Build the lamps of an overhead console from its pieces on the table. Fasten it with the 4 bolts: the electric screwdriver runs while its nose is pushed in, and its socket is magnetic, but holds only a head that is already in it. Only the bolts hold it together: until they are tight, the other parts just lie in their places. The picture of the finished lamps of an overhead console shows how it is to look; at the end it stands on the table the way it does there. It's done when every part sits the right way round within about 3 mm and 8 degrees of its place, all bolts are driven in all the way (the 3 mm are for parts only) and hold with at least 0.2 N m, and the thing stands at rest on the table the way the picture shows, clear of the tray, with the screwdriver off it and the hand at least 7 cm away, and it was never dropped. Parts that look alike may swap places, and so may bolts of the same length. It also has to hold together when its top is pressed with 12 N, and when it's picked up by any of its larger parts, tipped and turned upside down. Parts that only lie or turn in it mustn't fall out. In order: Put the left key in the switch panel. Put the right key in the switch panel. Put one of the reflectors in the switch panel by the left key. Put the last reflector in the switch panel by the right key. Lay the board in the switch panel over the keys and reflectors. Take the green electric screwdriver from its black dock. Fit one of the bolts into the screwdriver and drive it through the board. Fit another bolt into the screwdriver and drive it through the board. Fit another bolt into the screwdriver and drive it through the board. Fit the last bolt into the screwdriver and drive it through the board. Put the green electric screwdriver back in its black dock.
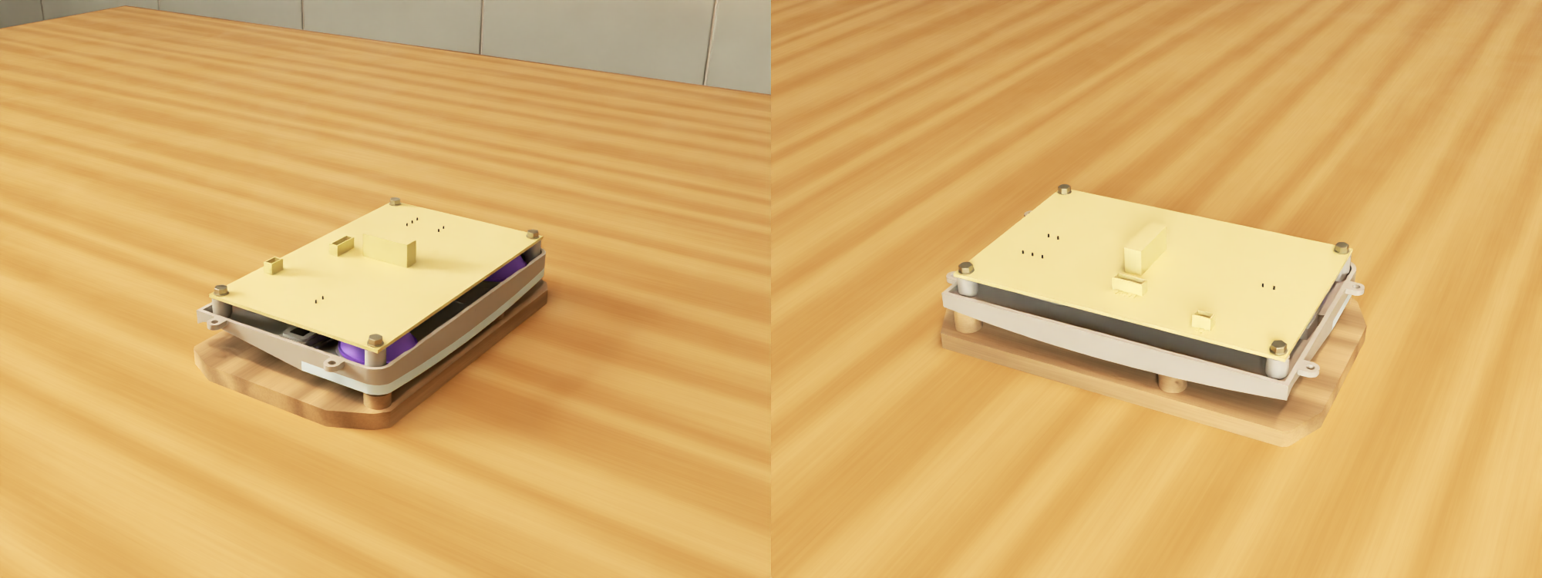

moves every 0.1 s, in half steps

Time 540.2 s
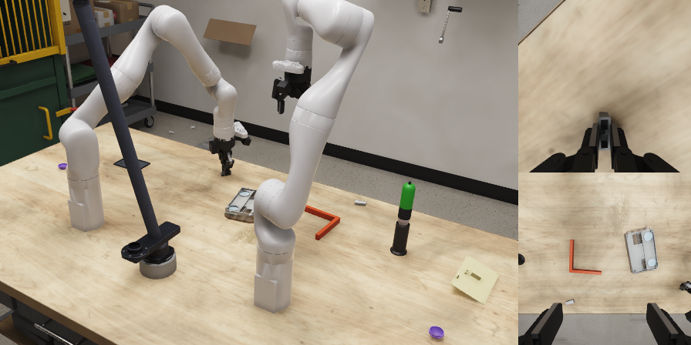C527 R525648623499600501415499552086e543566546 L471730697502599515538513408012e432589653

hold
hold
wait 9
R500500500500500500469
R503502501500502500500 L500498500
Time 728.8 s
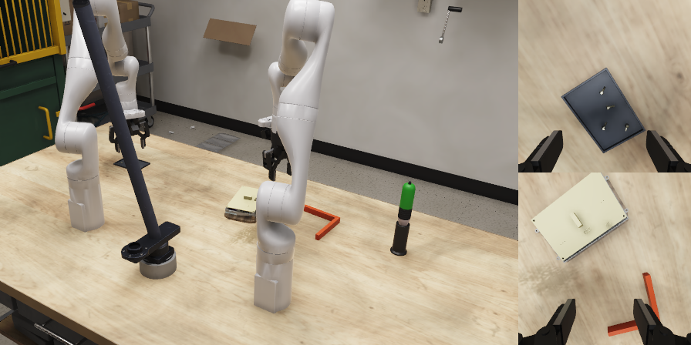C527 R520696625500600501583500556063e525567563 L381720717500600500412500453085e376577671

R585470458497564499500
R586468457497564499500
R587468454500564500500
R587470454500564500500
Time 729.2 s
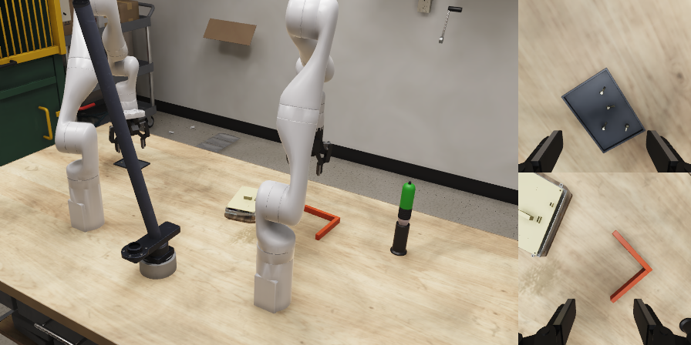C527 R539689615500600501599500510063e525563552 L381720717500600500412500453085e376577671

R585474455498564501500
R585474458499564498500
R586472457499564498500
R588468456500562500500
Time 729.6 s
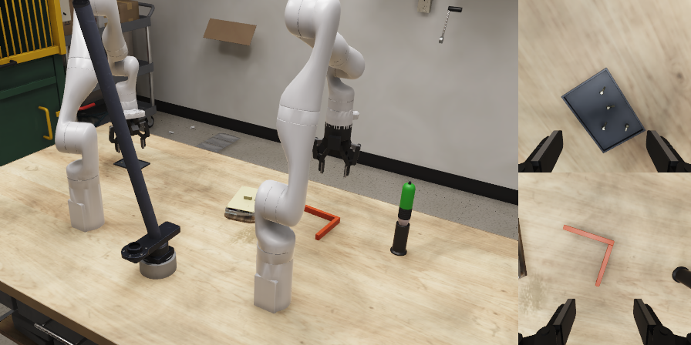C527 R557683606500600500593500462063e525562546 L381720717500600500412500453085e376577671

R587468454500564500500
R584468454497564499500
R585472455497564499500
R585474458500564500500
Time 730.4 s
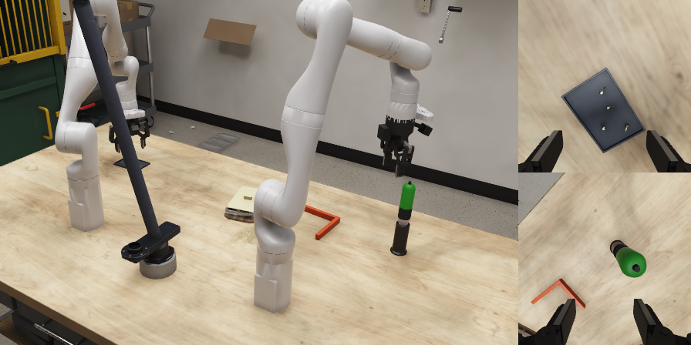C527 R594671587500600501523501403063e532563546 L381720717500600500412500453085e376577671

R553494471497540499500
R540504477498530501500
R524512485500518500500
R514514491500508500500
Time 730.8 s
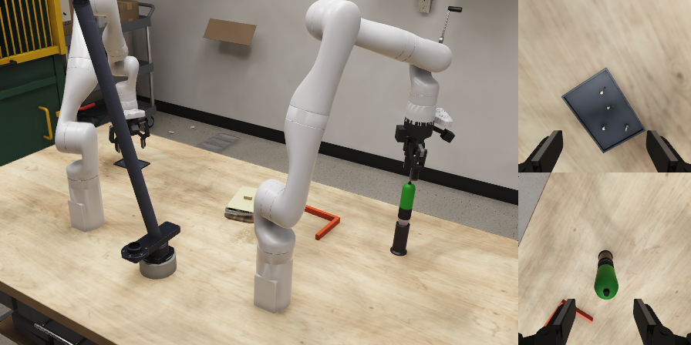C527 R603671582499600500500500400063e537564548 L381720717500600500412500453085e376577671

R502512499500502500500
R502508499
hold
hold
hold
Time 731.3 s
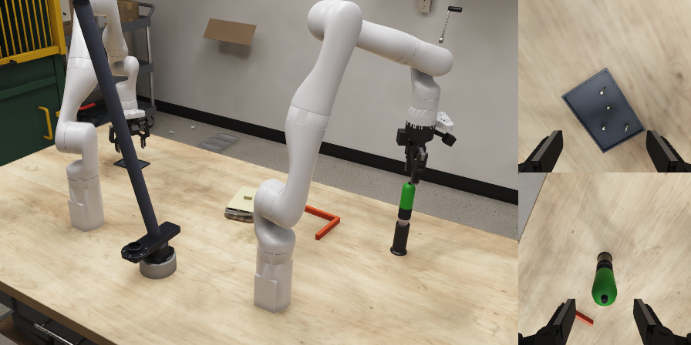C527 R603673581499600500498500400063e537565548 L381720717500600500412500453085e376577671

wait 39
L500500500500500500460
R500504500 L500500500500498500460
R500506500 L500500500500496500460
R498514501 L500500500500492500500
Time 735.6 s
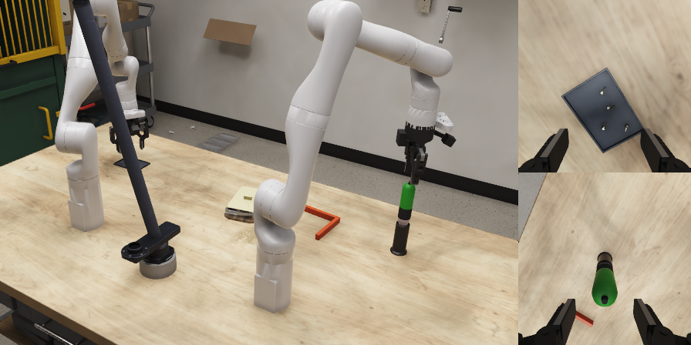C527 R603673581499600500498500400063e537565549 L381720717500600500412500452076e376577671

R498524501 L500500500500484500460
R497538499 L498500501500472500466
R497544499 L498500501500462500500
R497548499 L498502501500454500500e525502498
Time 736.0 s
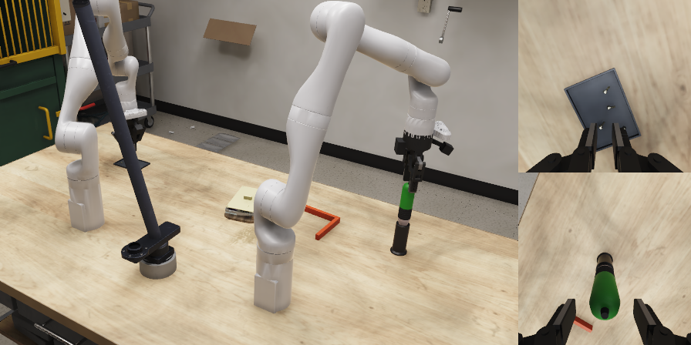C527 R603681581499600500498500400063e539566550 L381720717500600500423500436009e378577670

R498548501 L498502501500448500500
R500542500 L498504501500446500500
R500530500 L498504501500446500500
R502514499 L498504501500446500500
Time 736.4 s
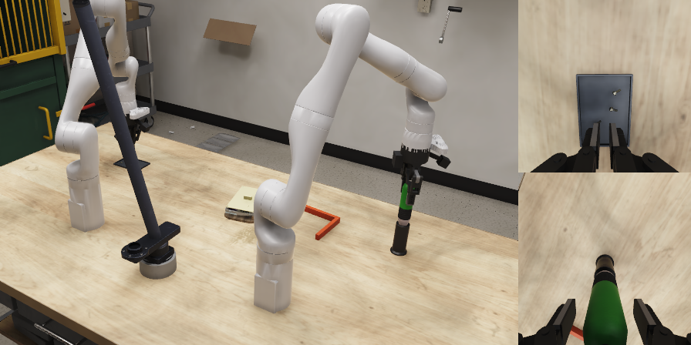C527 R603690581499600500498500400063e543568553 L380721717500600500455500411010e383577671

R500508500502500499460 L498502501500444500500
R500504500502500499460 L497502502500444500500
R500500500500500500460 L497502502500446500500
L498502501500446500500
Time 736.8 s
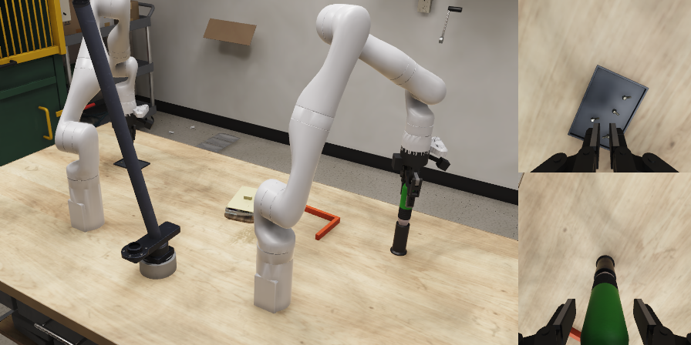C527 R603691581500600500498500400063e543568553 L380721718500600500495500400010e387578671

L500502500500444500500e531506500
L498502501500444500500
R500500500500500500460 L499502503500446500500
R500500500500500500490 L499502503500446500500
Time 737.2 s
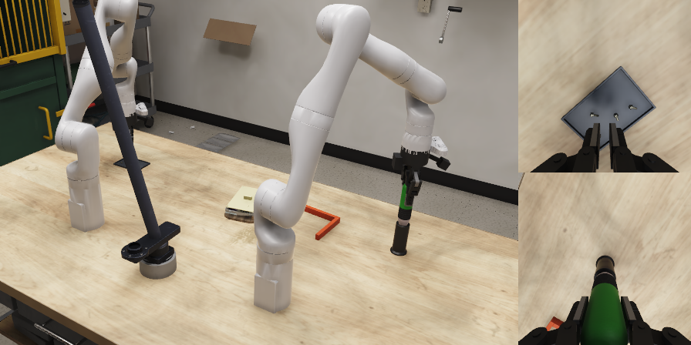C527 R603691581500600500498500400036e543568553 L380722718500600500537500407010e393580671

R500500500500500500490 L498502501500446500500
R500500500500500500490 L496504500500444500500
L498504501500444500500
L501502502501446502500
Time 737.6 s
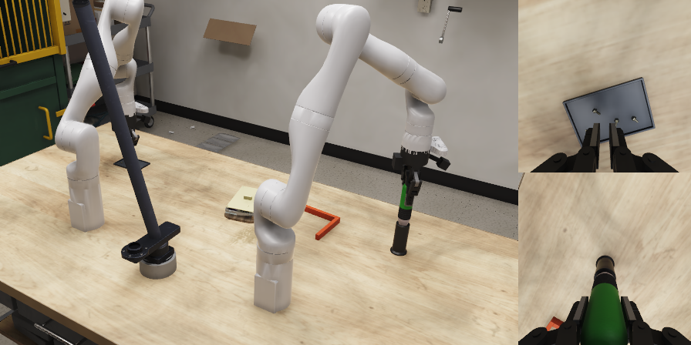C527 R603691581500600500498500400036e543568553 L379722718500600500572499430010e397582672

L498502501501446502500e531512500
L498502501500446500500
L498502501500446500500
L499500503500450500500
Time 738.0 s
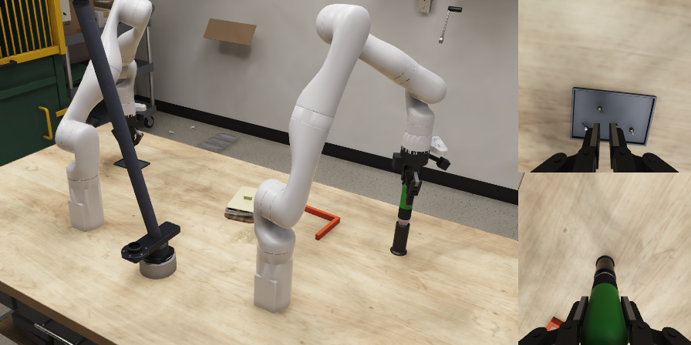C527 R603691581500600500498500400036e543568553 L379722719500600500594500465010e403584672

L498502501500456500500
L498502501500466500500
L501502497500476500500
L499502498500484500500
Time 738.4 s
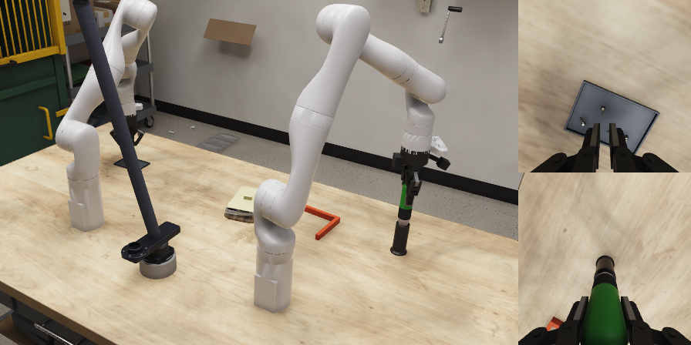C527 R603691581500600500498500400036e543568553 L379723719500600500599500490010e406585672

L500500500500492500500
hold
hold
L498500501500500500500
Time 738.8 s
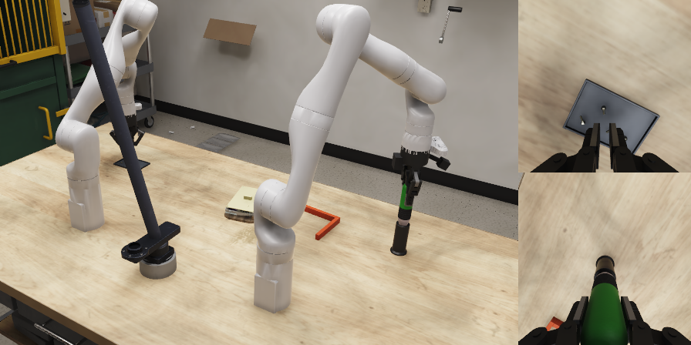C527 R603691581500600500498500400036e543568553 L379723719500600500600500495010e406585672

hold
hold
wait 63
L500500500500500500503
L502504499500498500503
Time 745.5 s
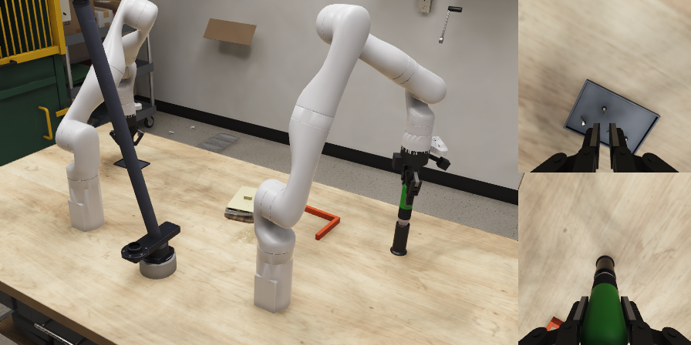C527 R603691581500600500498500400036e543568553 L379723719500600500600500496013e406586672

L502508499500498500503
L502516499500496500496
L501524502500494500500e511518517
L500530500498494501500
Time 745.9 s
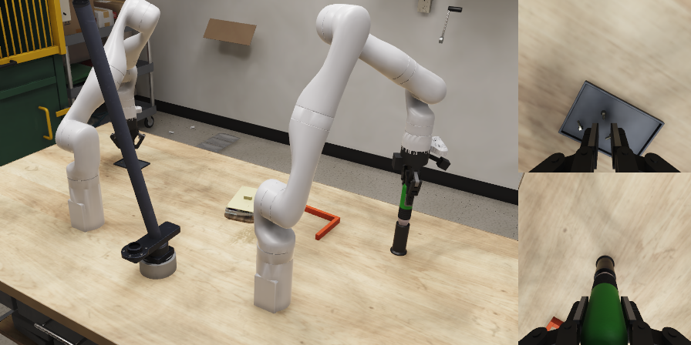C527 R603691581500600500498500400036e543568553 L379727719500600499600500499009e407588674

L499528498500496500505
L498522501500498500514
L500516500
L501508502
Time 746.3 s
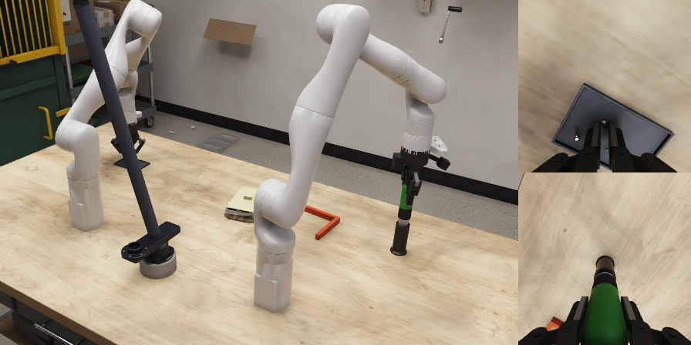C527 R603691581500600500498500400036e543568553 L379731719500600499600500501008e408591678

L500506500502500499495
hold
hold
hold
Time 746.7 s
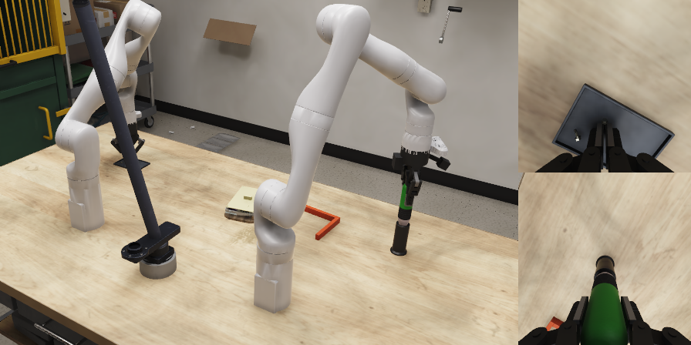C527 R603691581500600500498500400036e543568553 L379731719500600500600500501002e407591678

L502500499
hold
hold
L500506500
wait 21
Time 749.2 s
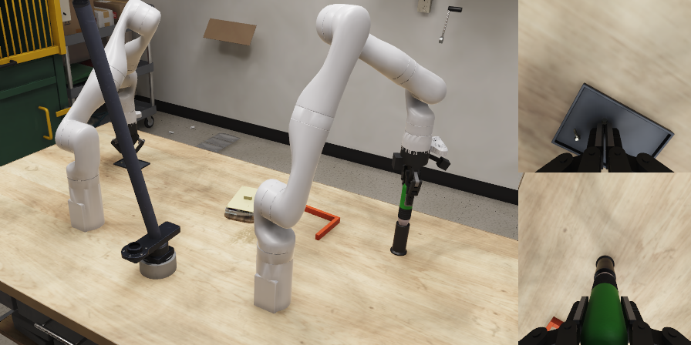C527 R603691581500600500498500400036e543568553 L379731719500600500600500501002e407590677

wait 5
L500504500
L500502500
L500496500
L502488499498502501500
R500498500 L511476495499506498500
R500496500 L522468491497512495500
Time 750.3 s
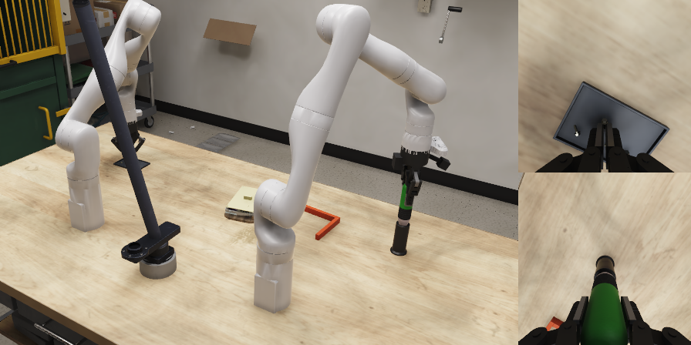C527 R603691581500600500498500400036e543568553 L379729718500600499600500499002e407589676

R499484498 L534470486495520492500
R499468498 L549474483495526489500
R501448497 L560480476494532487500
R500432500 L573484470494538483500
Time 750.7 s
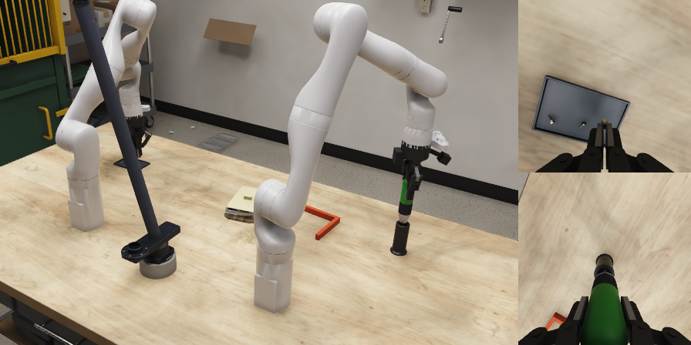C527 R603685581499600500498500400036e540566551 L390723714508600495598491480002e405584671

R501418502 L575488469494540480500e489488490
R501410502 L573488470497540481500
R498410504 L576490471497540481500
R494414509 L574492472498540478500
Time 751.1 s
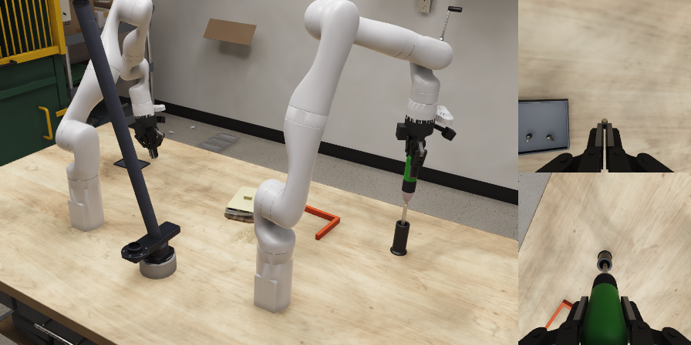C527 R603666581500600500498500400036e535564546 L406720707519597488585478452002e403581669

R483430518501498502500 L574492472499540477500
R472446527502498503500 L574492472499540477500
R456466542503496505500 L576492471501538476500
R442482558504494507500 L578492470503538475500
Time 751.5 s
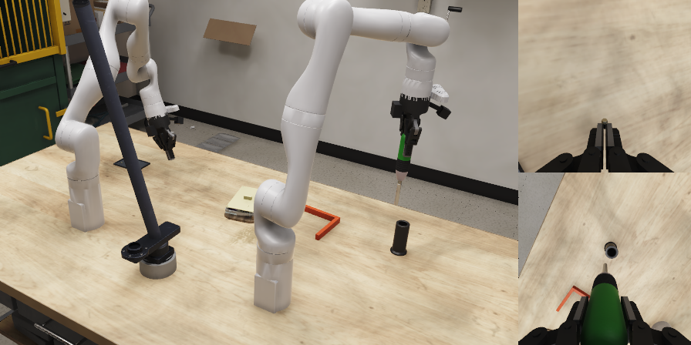C527 R598655585498600501499501400036e531563545 L420719702529594482565467432002e400581670

R430494568505494508500 L578490470503538475500e495504508
R421504574506494510500 L576488473504536473500
R420508572505492508500 L578490474506536472500
R419510570505492508500 L577492472506536472500
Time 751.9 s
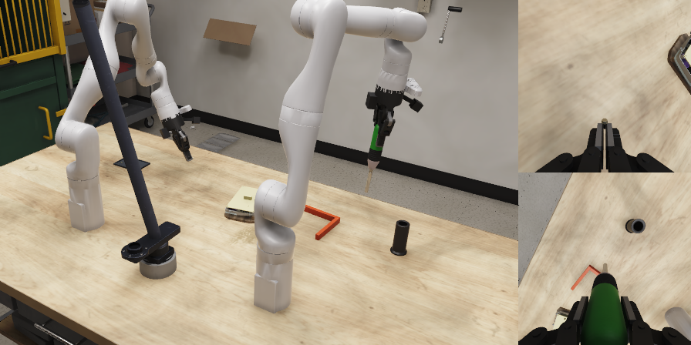C527 R580655602491599505504506400036e528562546 L440716695541587474532459414002e398582672

R420510568506494510500 L578490470508534471500
R421510569508494509500 L578484470510532470500
R420508572508494509500 L578482470512532471500e500510512
R415506575508492509500 L574488472512532471500
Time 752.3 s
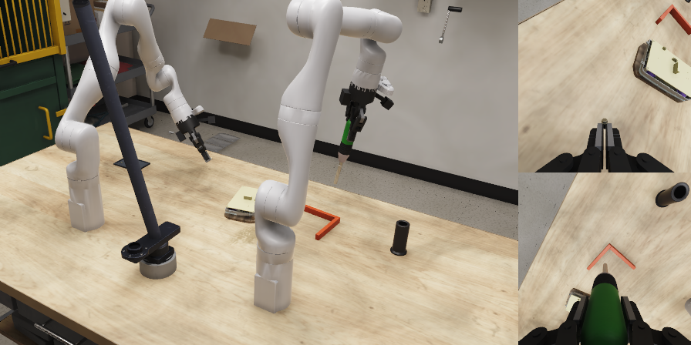C527 R562658617484598510508511401036e526563549 L457713689551580468500462407002e398584675

R416504577508492509500 L573490473511532469500
R417504579508494509500 L570490472513530468500
R421504576508494509500 L572488471515528467500
R422504575508494509500 L574488467515528467500
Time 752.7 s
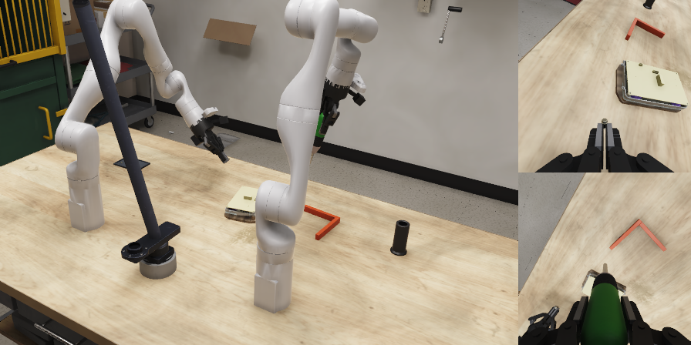C527 R546659632478597513512516402036e526564555 L471711683559571463474473407002e398588680

R424506574508494509500 L574490467514526470500e509526522
R428508574507494507500 L572494468515522471500
R431512567507494507500 L570500468513518475500
R437516557507494507500 L562506475510514479500
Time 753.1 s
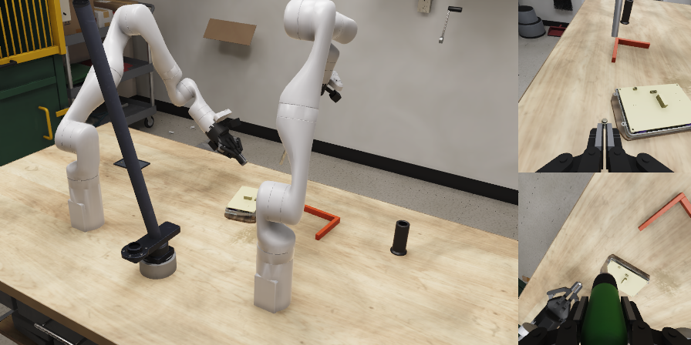C527 R530661648472594517516522404036e525567564 L487710676566562458453491412002e400594685

R448522545506496506500 L552512477508510486500
R460524535505498504500 L542520480505504492500
R475524523 L533522484
R484522512 L523520488499500498500
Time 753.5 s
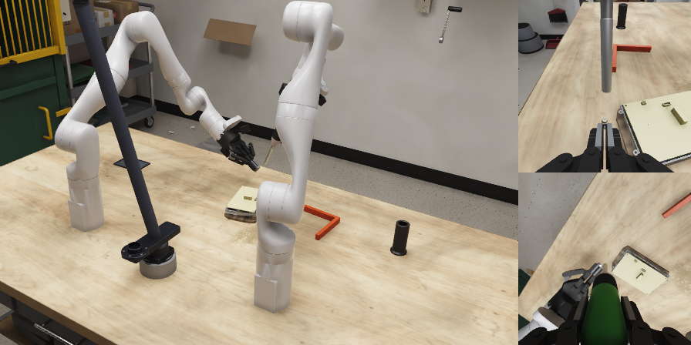C527 R519667658468593519517525405036e525569569 L498713671569558457447500415002e405600688

R492514505 L515512493
R497504499 L507508496
R499500498
hold
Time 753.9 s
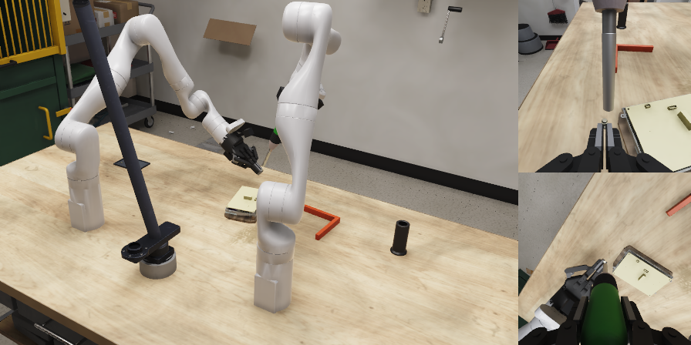C527 R518669658468593519517526405036e524570570 L500715670569557456447500415002e406602689

hold
hold
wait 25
R501500502
R501502502
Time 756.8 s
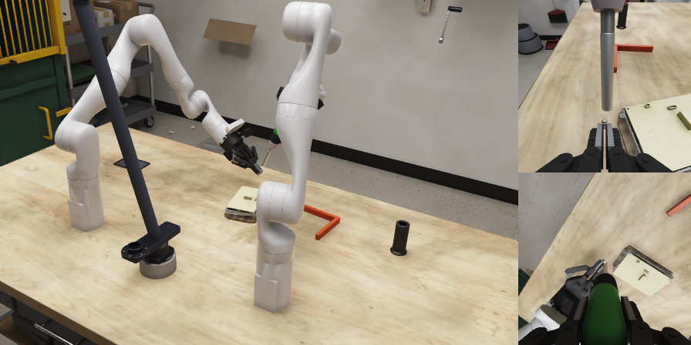C527 R518670658468593519517526405036e524570570 L500715670569557456447500415002e406602689

R499508503
R498510504
R498512504
R497508502 L500498500
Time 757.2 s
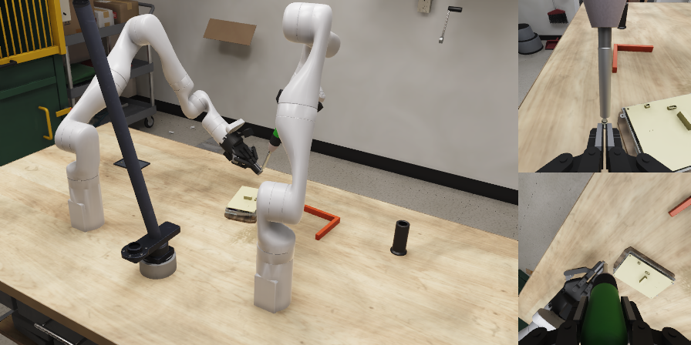C527 R518672659468593519517526405036e525571572 L500715670569557456447500415002e406602689

R497506502
R497504502
R498502501
R500500500502496499500
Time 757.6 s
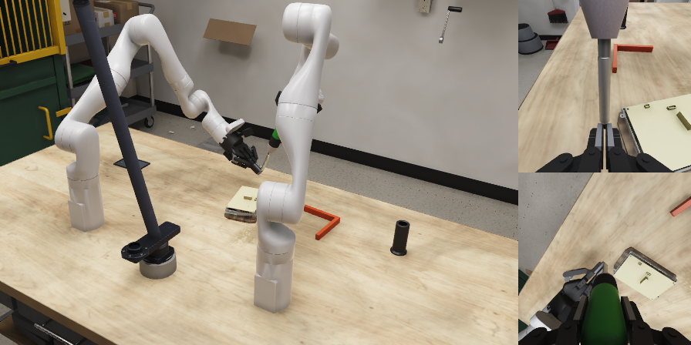C527 R517673659468593519517526405036e525571572 L500715670569557456447500415002e406602689

R500500500505484497500
R502498499510470496500
R503498501513464494500
R501498502513464494500
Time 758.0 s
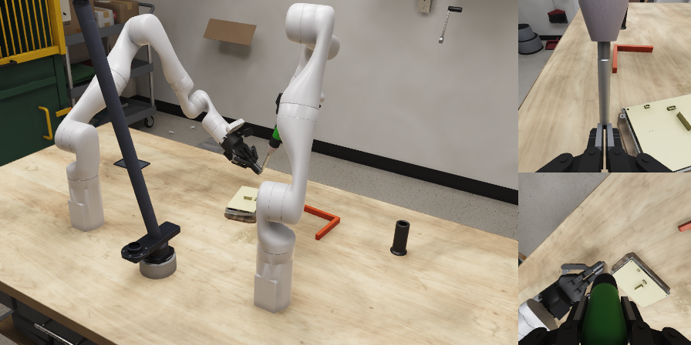C527 R517674659467593519536531412036e526571572 L500715670569557456447500415002e406602689

R499498503512466492500
R498498501512466492500
R499498498513464494500
R499498498513464494500
